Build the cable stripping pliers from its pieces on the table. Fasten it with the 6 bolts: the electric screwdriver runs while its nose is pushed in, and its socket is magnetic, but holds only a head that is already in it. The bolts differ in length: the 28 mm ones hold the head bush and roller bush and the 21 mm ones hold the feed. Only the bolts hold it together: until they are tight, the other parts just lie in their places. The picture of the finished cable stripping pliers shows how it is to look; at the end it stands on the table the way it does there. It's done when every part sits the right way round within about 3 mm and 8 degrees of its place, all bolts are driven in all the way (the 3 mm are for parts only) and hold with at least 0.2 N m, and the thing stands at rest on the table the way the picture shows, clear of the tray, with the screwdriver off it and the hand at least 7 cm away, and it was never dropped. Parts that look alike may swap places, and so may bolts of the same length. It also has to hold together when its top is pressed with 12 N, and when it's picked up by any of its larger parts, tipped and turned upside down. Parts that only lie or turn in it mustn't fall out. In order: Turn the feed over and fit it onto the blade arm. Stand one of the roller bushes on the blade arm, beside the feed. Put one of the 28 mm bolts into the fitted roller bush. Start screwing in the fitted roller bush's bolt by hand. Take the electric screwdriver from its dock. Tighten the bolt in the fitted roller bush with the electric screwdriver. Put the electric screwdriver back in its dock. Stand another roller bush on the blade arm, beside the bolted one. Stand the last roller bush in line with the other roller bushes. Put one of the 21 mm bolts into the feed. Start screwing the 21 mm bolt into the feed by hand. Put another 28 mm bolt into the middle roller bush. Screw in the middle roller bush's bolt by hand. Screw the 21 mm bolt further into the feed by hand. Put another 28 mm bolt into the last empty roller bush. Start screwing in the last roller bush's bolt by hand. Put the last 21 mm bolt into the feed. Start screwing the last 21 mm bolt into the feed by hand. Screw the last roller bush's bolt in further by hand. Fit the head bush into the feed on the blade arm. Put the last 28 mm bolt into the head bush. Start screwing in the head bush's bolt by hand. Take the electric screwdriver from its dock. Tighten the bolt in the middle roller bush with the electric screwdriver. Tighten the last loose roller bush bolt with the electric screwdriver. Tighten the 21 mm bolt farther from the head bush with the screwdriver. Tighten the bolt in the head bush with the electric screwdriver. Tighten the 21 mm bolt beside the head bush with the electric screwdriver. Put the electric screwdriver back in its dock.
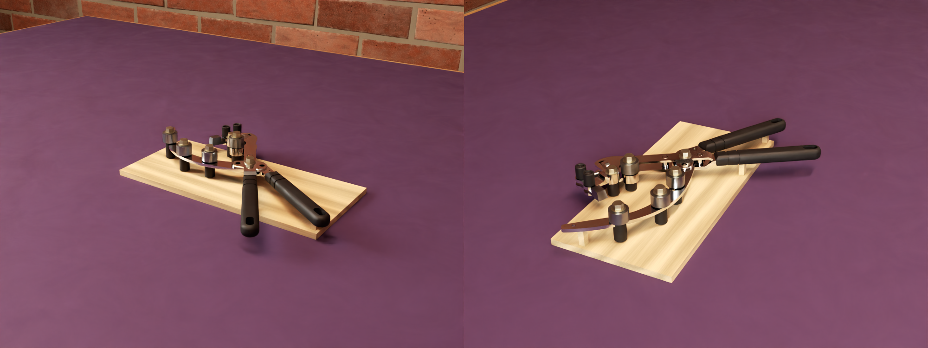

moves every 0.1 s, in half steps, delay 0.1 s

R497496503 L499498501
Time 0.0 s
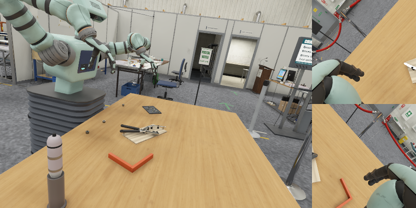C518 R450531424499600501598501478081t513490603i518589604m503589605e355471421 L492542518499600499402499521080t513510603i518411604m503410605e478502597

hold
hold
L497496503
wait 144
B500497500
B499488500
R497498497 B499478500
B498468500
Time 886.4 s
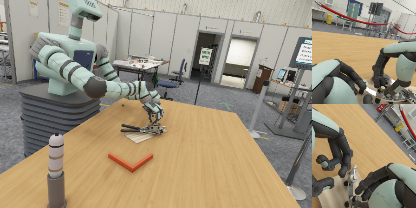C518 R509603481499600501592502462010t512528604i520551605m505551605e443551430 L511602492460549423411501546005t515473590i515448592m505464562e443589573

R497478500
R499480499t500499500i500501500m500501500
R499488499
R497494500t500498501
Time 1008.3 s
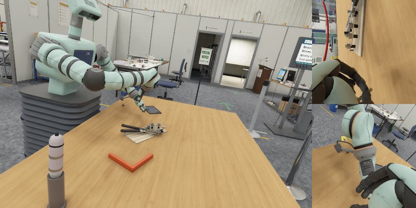C518 R486581496471596500504502600020t512523604i520556606m505556605e444542425 L494607523550580532448499585000t515467590i517456591m505462553e441585600

L477494463508524483500
L477496463505524483500
L479498461505524483500
L477496463506524481500
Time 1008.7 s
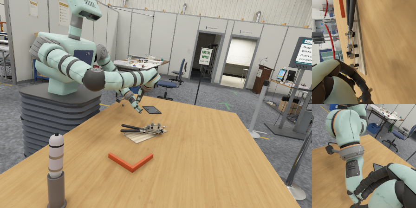C518 R486581496471596500504502600020t512523604i520556606m505556605e444542425 L490606515566570526464499593000t515467590i517456591m505462553e443584597

R497498500 L476494464506524481500
R497508500 L477496463504524481500e518488492
R496520499 L479496464502524483500
R494534497 L479496467501524482500
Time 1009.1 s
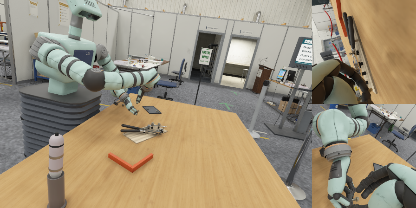C518 R486582496471596500504501600020t512523604i520556606m505556605e443544425 L485605505581557514484499599000t515467590i517456591m505462553e446583595

R491544497501500499500 L480496468501524482500
R490538499 L482496472501520484500
R492532500 L484496477499518486500
R492524500 L490496485500512492500
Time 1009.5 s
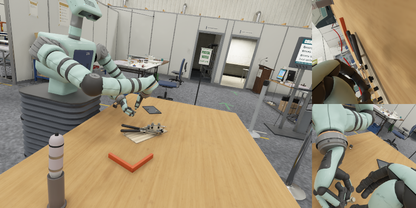C518 R484591495471596500504501600020t512523604i520556606m505556605e442548425 L482604498588547502498499600000t515467590i517456591m505462553e448582594

R493516502 L495496493500504497500
R496508502
hold
R497498500
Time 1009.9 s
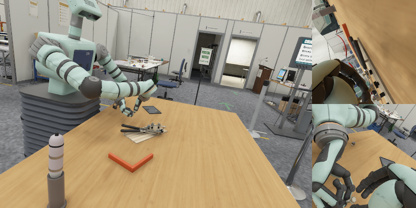C518 R483595496471596500504501600020t512523604i520556606m505556605e441551425 L481604496590544497504499600000t515467590i517456591m505462553e448581594

hold
R497498500
L500498500501500499500
hold
L497496500
Lt502490495
